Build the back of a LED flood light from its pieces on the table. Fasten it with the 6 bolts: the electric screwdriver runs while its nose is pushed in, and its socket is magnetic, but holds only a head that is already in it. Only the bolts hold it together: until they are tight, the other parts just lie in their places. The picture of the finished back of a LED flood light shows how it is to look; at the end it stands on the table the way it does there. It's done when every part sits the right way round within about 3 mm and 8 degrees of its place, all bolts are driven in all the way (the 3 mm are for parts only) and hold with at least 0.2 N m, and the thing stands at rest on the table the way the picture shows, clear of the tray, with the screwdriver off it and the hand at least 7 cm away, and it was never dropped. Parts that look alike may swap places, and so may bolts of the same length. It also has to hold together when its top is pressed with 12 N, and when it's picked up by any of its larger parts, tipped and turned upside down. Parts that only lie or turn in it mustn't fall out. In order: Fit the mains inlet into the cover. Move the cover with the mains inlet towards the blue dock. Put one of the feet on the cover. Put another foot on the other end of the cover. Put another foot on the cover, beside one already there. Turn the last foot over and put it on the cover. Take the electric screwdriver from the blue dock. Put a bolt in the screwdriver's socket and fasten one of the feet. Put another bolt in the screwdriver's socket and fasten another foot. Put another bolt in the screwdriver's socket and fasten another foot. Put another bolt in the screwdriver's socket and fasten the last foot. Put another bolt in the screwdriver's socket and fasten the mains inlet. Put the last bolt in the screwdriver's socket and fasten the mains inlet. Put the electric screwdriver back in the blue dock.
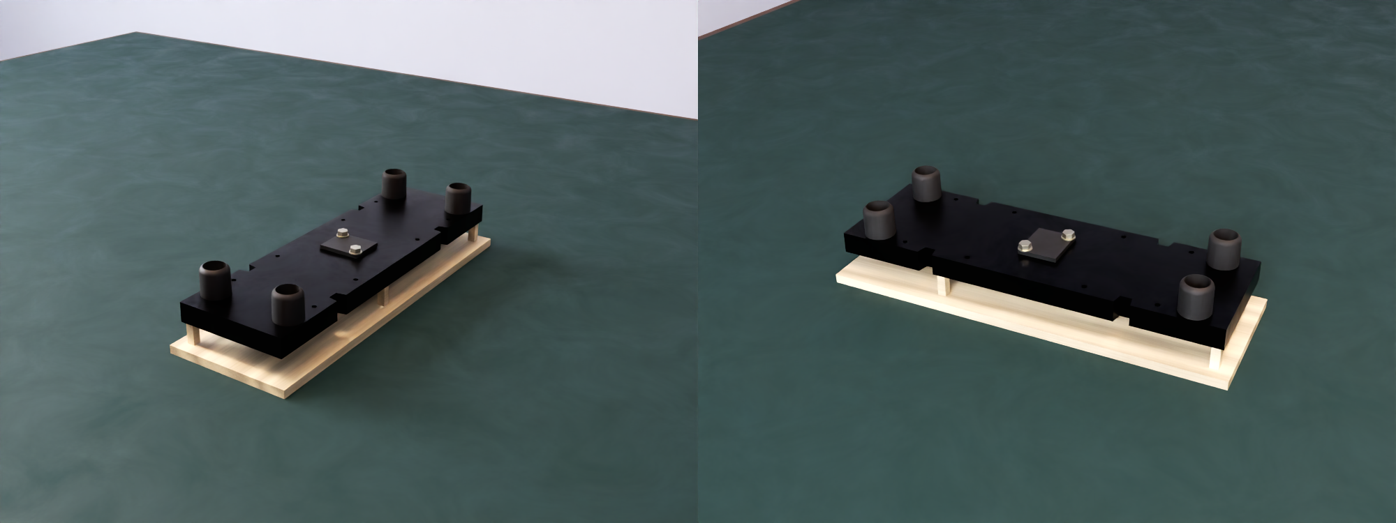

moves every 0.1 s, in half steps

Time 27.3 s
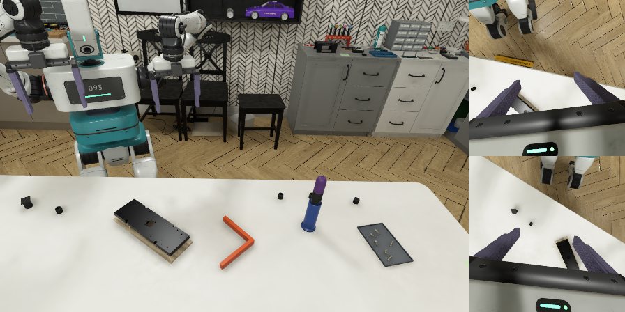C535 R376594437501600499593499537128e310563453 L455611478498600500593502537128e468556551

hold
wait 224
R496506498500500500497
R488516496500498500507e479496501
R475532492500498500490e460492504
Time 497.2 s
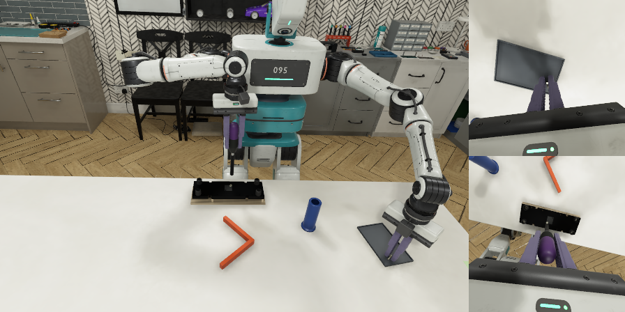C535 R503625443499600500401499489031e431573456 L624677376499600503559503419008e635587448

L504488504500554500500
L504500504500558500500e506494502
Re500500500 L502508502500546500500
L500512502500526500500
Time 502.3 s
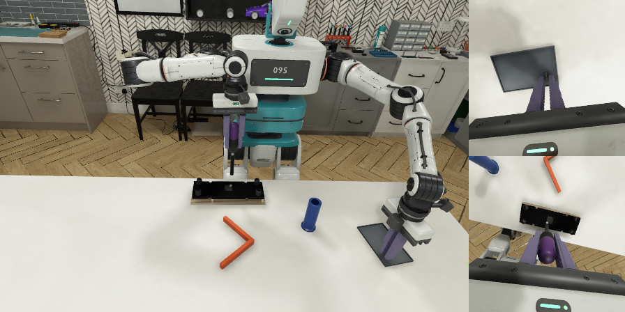C535 R503625443499600500401499489031e431573456 L619676376501600503520503402010e634586447

L500510500
L500510500
L500510500
L500508500
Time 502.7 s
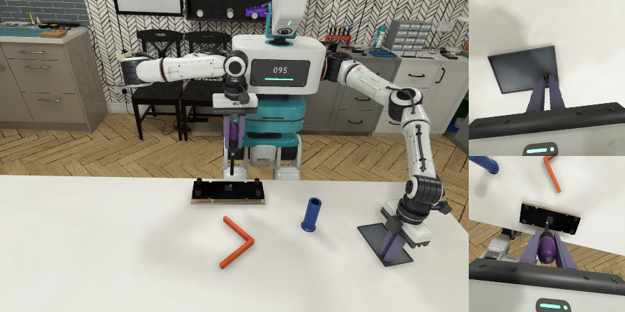C535 R503625443499600500401499489031e431573456 L619678376501600503520503402010e634587447

L500508500
hold
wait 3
L500502500502500500490
hold
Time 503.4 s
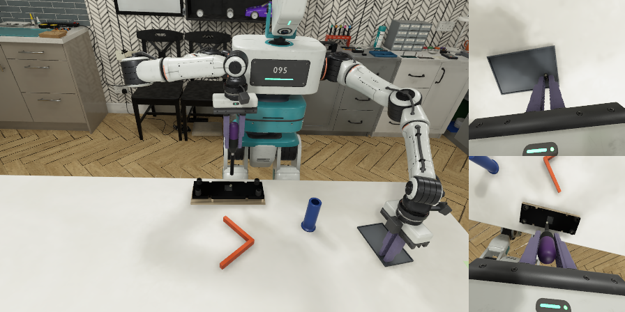C535 R503625443499600500401499489031e431573456 L619678376501600503520503402010e633588447

hold
hold
hold
hold
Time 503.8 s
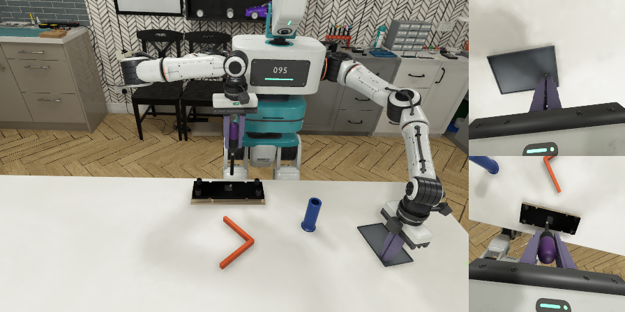C535 R503625443499600500401499489031e431573456 L619678376501600503520503402003e633588447

hold
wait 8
R500498500 L500490502
L500474502500498500500
R500496500 L498448500498496500500
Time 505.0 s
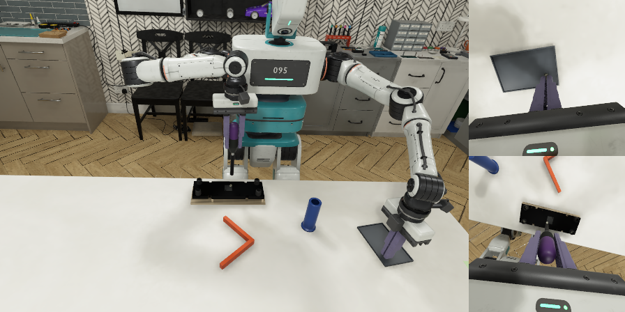C535 R503625443499600500401499489031e431573456 L619674376501600503521503402003e634587447

L494432506500492504500
L479440519498472512500
L461462535497448522500
L451484544499436530500e563480542
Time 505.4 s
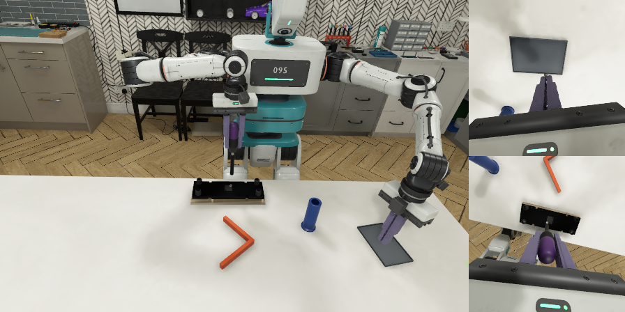C535 R503625443499600500401499489031e431573456 L614664381489599499546504411003e643579452

R500498500500498500500e500500500 L446496548503432534500
R506496498500488500500 L444500548509432536500e555500544
R514494498500474500500 L442498546511432536500
R524494497500452500500 L444504548515434537500
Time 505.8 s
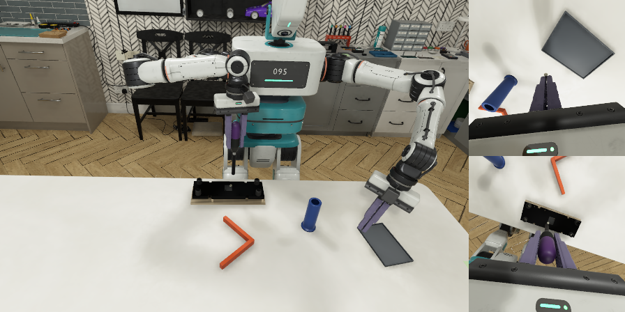C535 R505624443499600500403499475031e432573455 L602664392466594492580525446003e655578461

R532488491500434500500e531492475 L444498546517436537500
R538488491500420500500 L444498548521438539500
R542488491500414500500 L446500548523438541500
R544488493500412500500 L446500548527440541500
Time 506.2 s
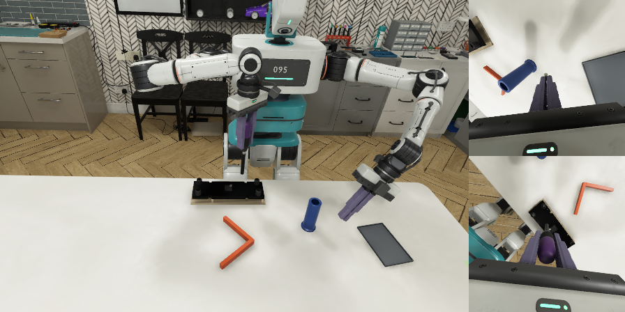C535 R513622440498600500435498424031e440573449 L591664403446582485584554492003e663580470

R544488495500412500500e539480481 L446496548531444541500
R544488495500412500500e539474483 L448496548535446543500
R544486493500412498500 L448496548537448543500
R544486491500410498500e541482483 L450496548539452543500
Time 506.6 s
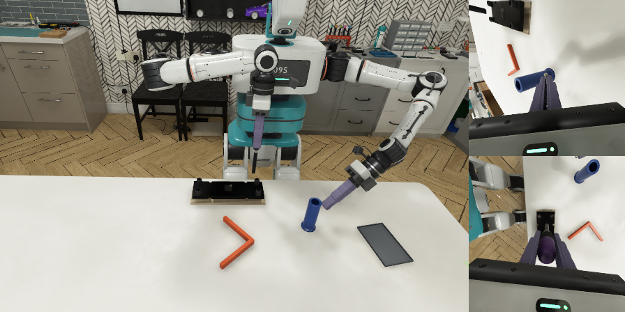C535 R522619438499600499496499400031e449570445 L579664414429567479557573539003e669584478

R544486491500410500500e540476487 L450498550541454543500
R546484492498412500500 L448494550545458545500
R546488494500412498500e545496485 L448494550546462548500
R544488493500410498500e540480491 L448494548546464548500
